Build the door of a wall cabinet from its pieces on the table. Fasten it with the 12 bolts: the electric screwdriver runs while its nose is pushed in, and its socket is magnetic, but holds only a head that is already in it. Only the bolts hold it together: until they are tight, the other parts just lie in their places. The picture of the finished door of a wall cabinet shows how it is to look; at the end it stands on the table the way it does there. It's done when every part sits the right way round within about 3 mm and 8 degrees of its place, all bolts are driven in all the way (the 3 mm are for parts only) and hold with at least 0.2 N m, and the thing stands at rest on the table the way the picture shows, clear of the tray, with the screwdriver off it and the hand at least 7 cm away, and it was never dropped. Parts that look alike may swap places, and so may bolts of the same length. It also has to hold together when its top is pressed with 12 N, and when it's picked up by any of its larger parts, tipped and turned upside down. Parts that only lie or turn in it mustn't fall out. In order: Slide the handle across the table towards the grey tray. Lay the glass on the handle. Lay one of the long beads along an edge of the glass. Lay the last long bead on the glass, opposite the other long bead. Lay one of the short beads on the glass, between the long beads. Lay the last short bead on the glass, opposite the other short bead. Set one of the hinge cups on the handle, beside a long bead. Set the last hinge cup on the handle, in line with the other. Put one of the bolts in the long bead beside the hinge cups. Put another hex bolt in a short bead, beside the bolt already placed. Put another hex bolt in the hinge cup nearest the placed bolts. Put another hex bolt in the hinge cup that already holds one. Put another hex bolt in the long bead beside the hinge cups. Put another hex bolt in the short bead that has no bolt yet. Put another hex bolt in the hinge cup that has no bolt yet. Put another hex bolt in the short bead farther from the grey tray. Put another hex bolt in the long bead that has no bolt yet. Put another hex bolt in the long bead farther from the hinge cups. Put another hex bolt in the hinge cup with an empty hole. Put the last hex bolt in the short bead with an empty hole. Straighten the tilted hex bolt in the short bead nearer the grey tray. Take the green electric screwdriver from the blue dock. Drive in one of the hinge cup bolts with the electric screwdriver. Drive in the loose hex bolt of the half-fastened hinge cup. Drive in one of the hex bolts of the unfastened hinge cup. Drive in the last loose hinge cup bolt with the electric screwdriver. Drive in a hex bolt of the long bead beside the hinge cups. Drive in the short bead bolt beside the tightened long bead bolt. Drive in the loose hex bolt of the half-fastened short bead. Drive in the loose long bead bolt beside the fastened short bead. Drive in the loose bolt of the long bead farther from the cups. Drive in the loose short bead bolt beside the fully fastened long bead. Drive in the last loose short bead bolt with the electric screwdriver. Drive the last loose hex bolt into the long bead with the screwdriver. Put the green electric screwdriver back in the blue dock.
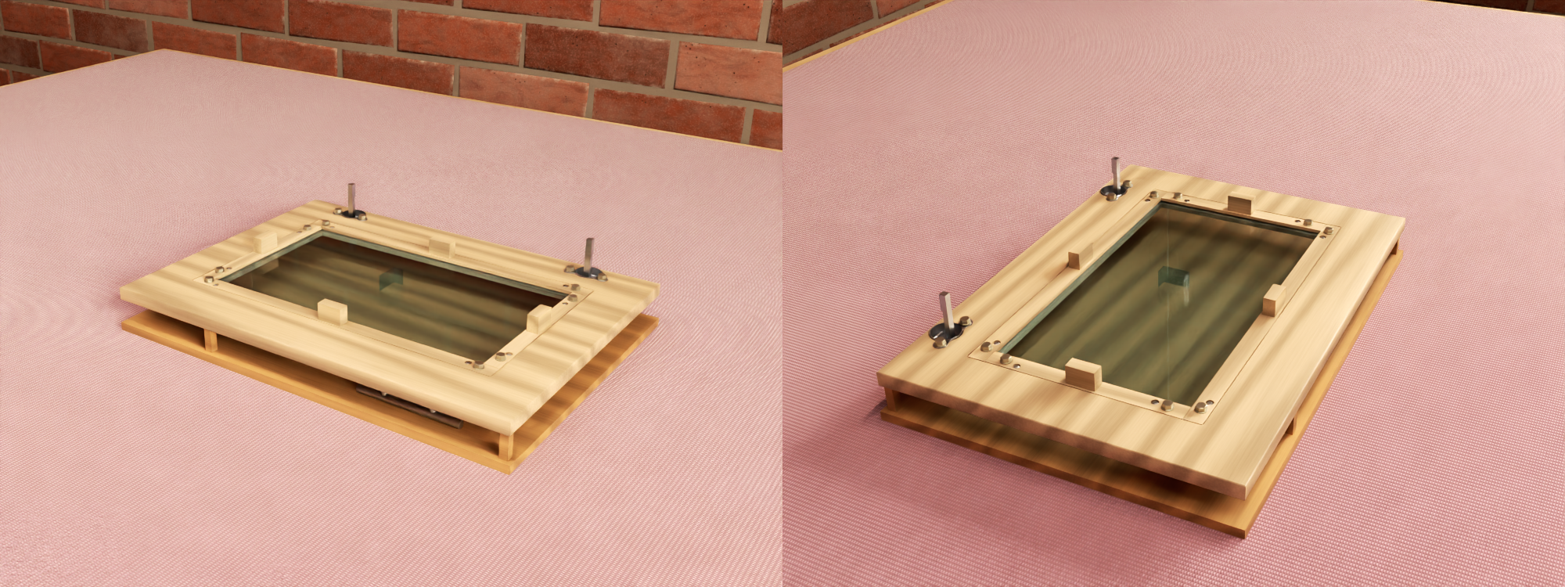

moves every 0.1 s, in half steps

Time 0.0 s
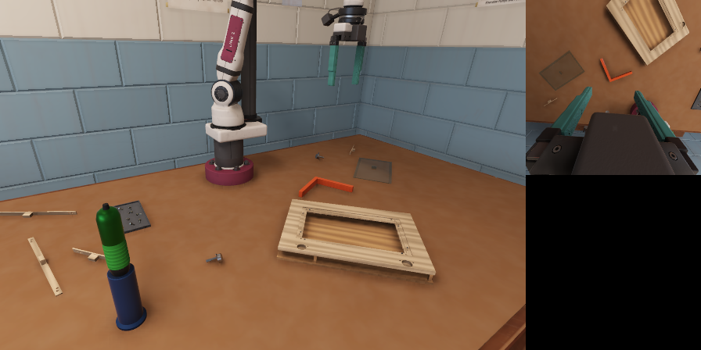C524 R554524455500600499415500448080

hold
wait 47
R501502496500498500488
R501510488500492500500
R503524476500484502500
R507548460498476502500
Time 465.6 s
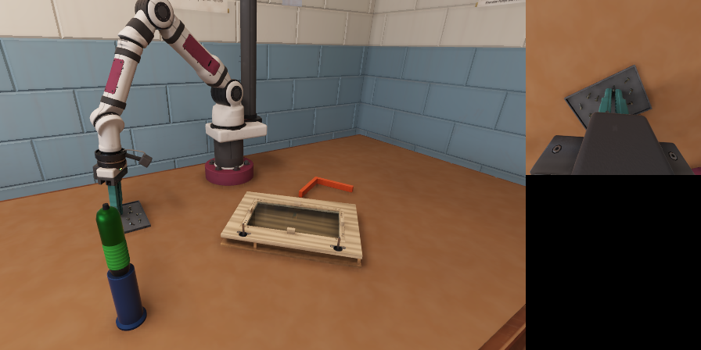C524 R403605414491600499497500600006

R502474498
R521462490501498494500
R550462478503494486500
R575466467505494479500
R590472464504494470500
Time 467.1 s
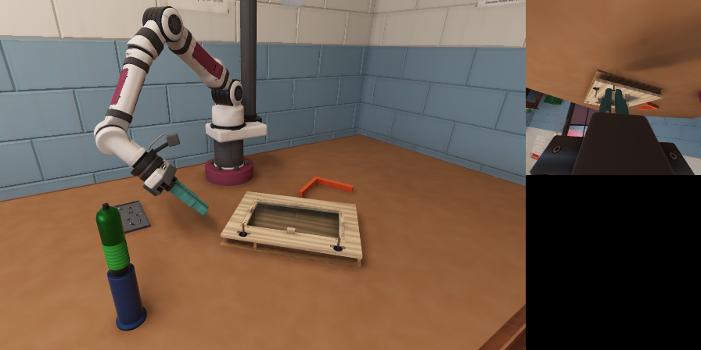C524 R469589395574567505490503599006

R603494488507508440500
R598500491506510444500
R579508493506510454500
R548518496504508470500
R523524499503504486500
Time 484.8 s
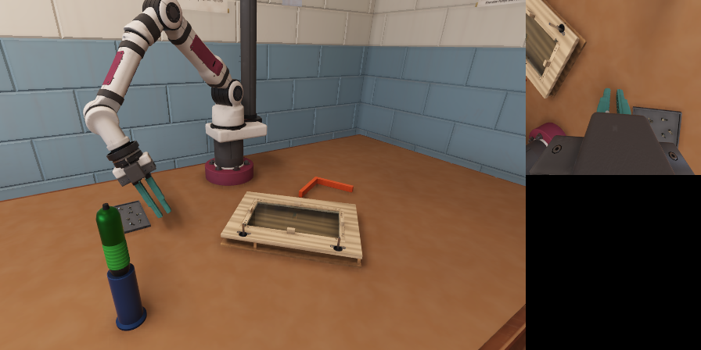C524 R441594397541591500416538461011

R446510511479448522500
R446510511481448522500
R446510511481446522500
R448510511483446521500
R448514513487446520500
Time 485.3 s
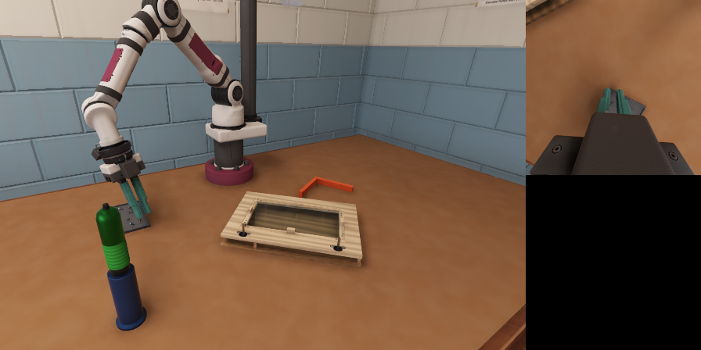C524 R427596400523597498441513420011

R448516513489446520500
R453518510492448519500
R461524508492456517500
R474530507495472511500
R487530505499486506500
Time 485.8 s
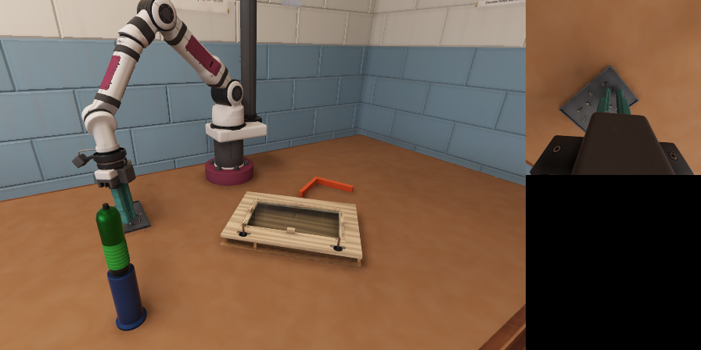C524 R416602403510599498478500402011

R495522503
R498514502
hold
hold
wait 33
R498500500500500500489
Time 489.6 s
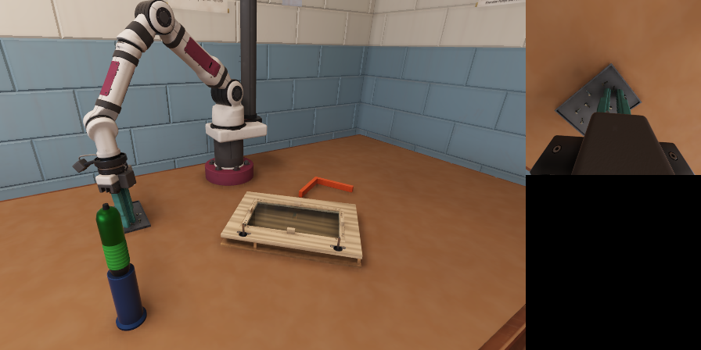C524 R415606404509600498480500402011

hold
hold
hold
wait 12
R502486500
R504470501500504500500
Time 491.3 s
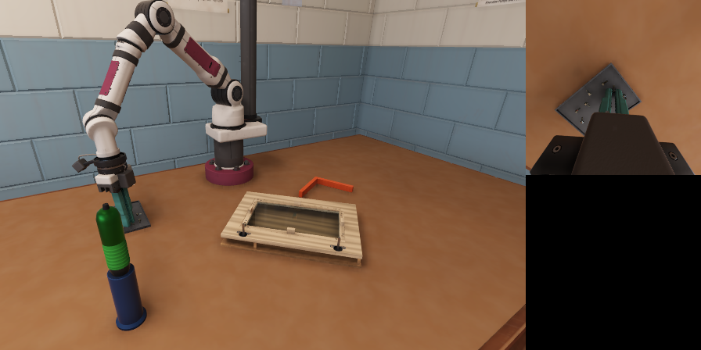C524 R415605404509600498480500402006

R515464497501516494500
R530468494503534488500
R541476493504546482500
R545482491505552479500
R547486490507554477500
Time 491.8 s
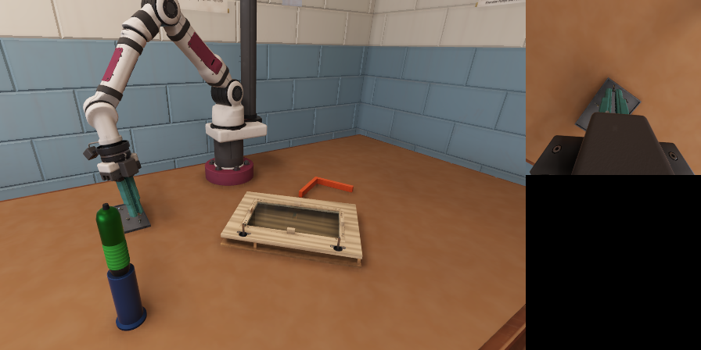C524 R423597402519598496450506413006

R547488490509554477500
R547490490509552475500
R547490490509552475500
R547492490512552474500
R547492492516552473500
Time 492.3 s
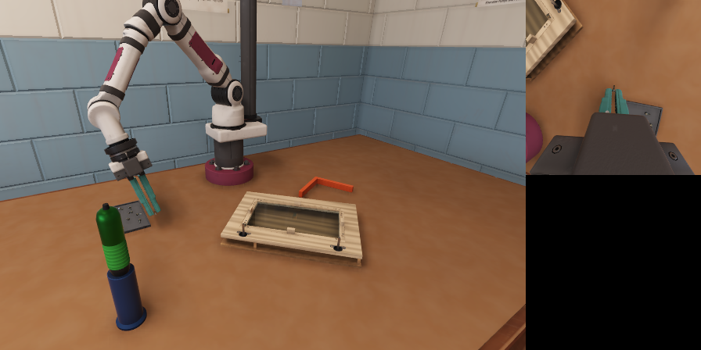C524 R434594399534594492421524444006

R544492493518550473500
R544492493518548473500
R546494494519548471500
R546494496521548470500
R544492495523546470500
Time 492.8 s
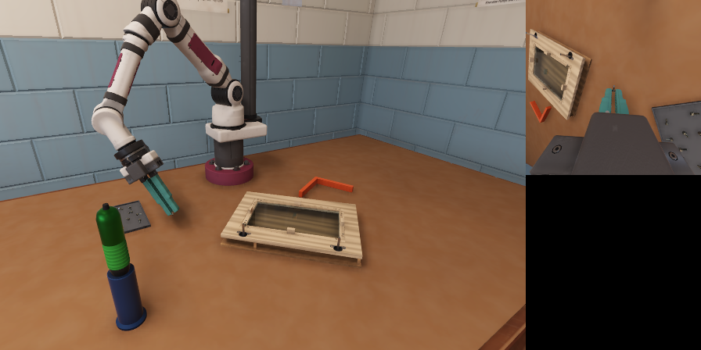C524 R446592397551585487414550490006

R544494495525544471500
R544496497525542471500
R542494497527542469500
R542494497529542470500
R541494499529540470500
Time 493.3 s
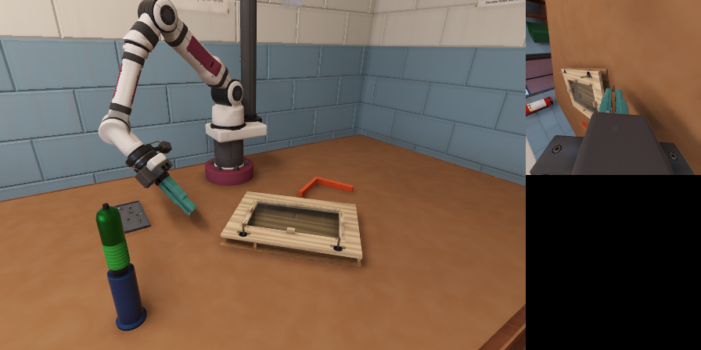C524 R458591396566573482436568536006

R541494499530540468500
R541494499532538468500
R541496501534536468500
R539496500534534468500
R539496500536534467500
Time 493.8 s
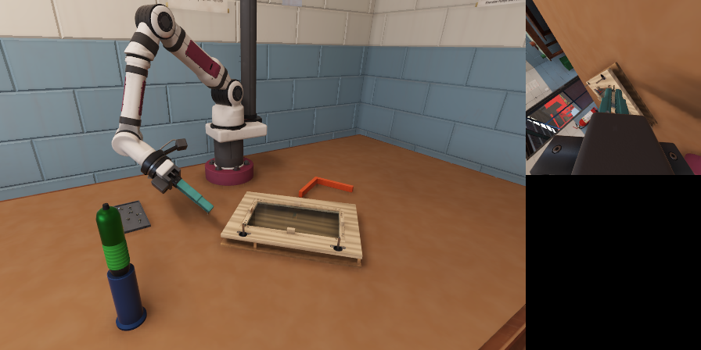C524 R470590396578557475479563575006

R541498501538532467500
R541498501538532467500
R541498501538530467500
R540498503540530468500
R540498503540528468500
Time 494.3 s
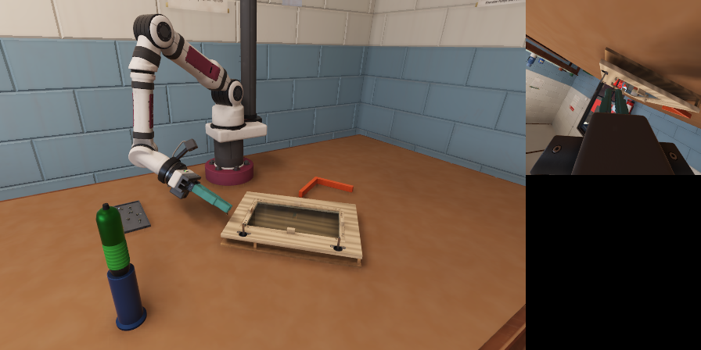C524 R481589396585542468519532593006

R538502502539526470500
R536506502537522473500
R526514502527516479500
R516520503517510487500
R505520503
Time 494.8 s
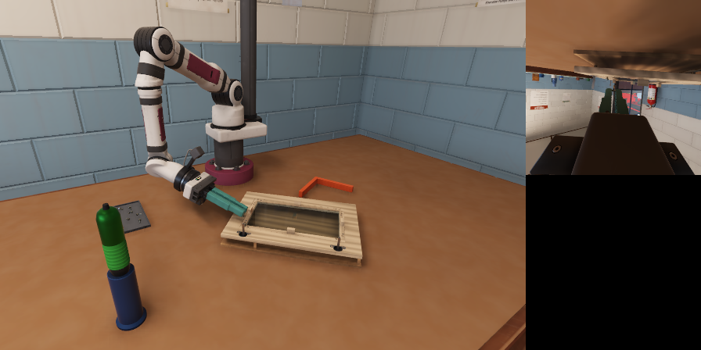C524 R489592397587533463539499592006

R502516500502502498500
R500510498
R500504500
hold
hold
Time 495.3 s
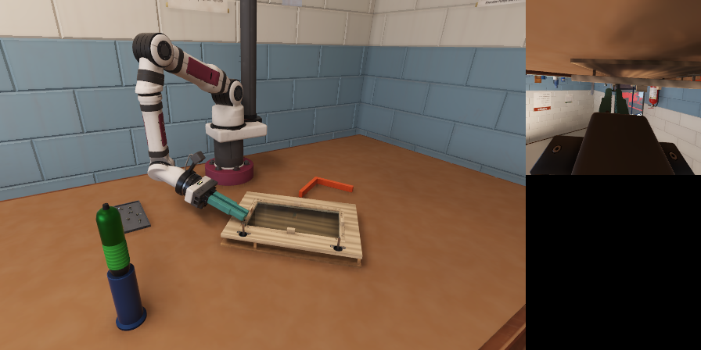C524 R490594397587532463540498592006

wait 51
R500502500
R500504498
R500506498
R500506500
hold
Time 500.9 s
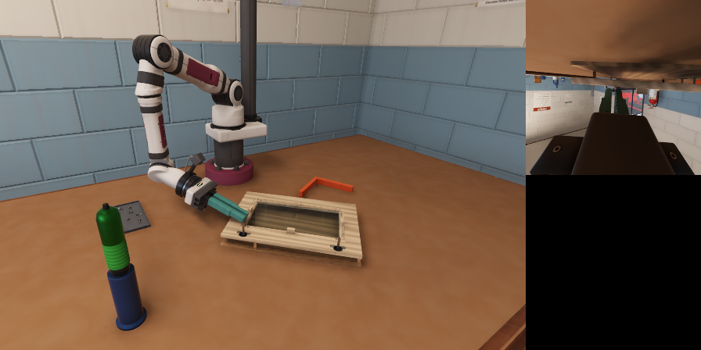C524 R490595397587532463540498592006

hold
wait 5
R498502500
R498504500
R498506498
hold
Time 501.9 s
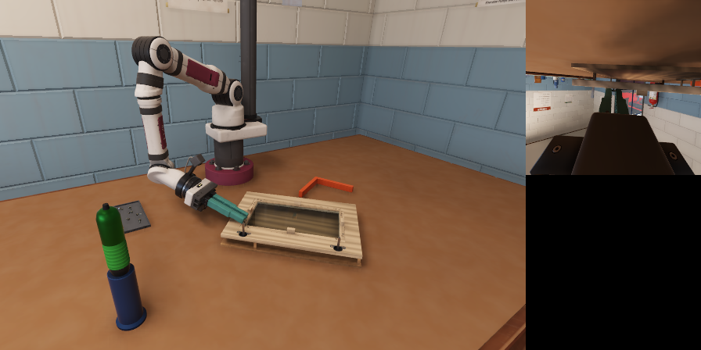C524 R489596397587532463540498592006

R502504500
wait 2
R500502502
hold
R502502498
R500502498
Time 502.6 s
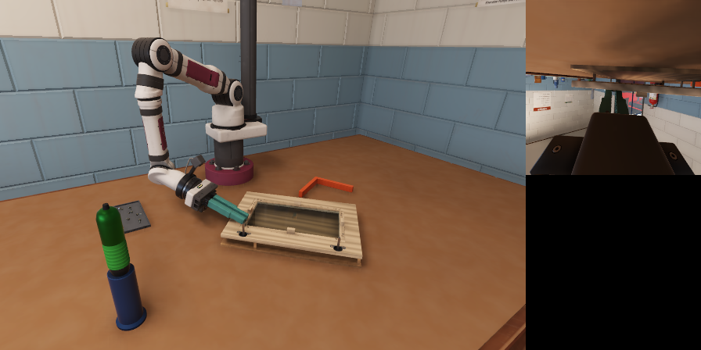C524 R490596397587532463540498592006

R500502500
hold
hold
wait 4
R500502500500500502515
R500502500500500502505
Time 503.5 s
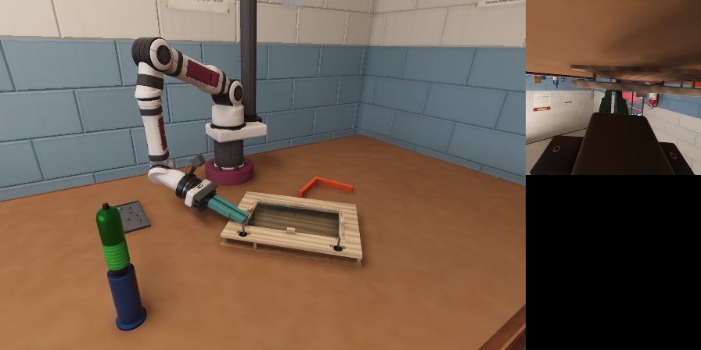C524 R490596397587532463540499592009

hold
hold
hold
hold
hold
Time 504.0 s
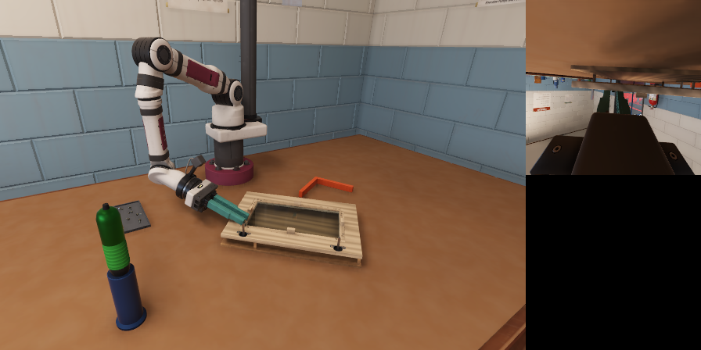C524 R490597397587533463540499592011

hold
hold
hold
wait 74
R498494500
R496478499498498500500
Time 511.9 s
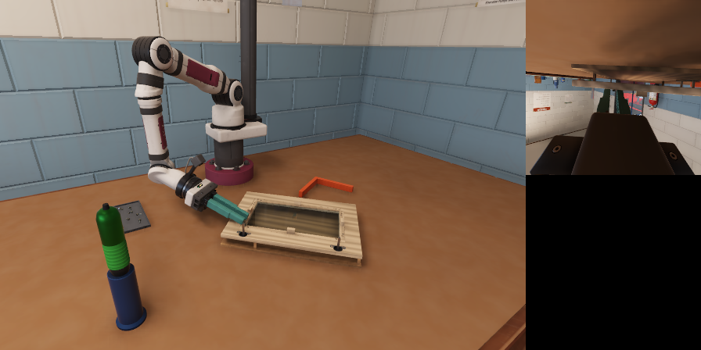C524 R489596397587533463540499592011

R490466500493492503500
R474470498482480508500
R457482499472466514500
R449490499467458521500
R449496501466456525500
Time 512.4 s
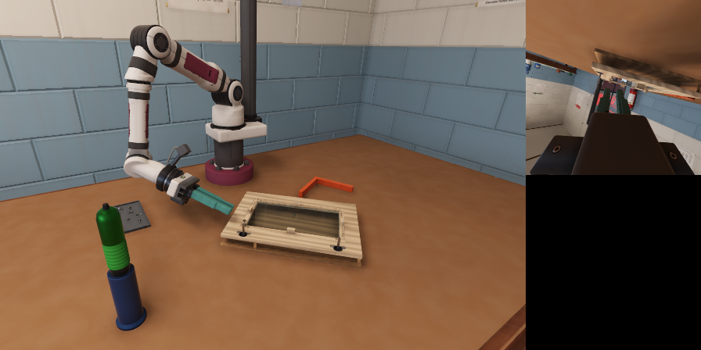C524 R480590397590538479513523597011

R451500501468454526500
R453502500470452526500
R453504500473450529500
R452502502475450529500
R452504502477448530500
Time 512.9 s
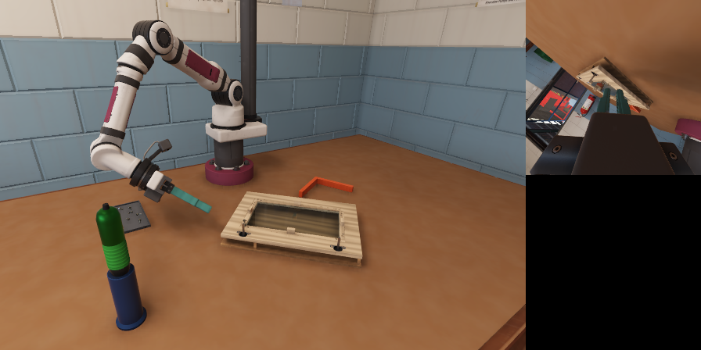C524 R468590397583556503469542585011

R452504504481448531500
R452504504485448532500
R452504504487446532500
R452506506491446531500
R451506510496444530500
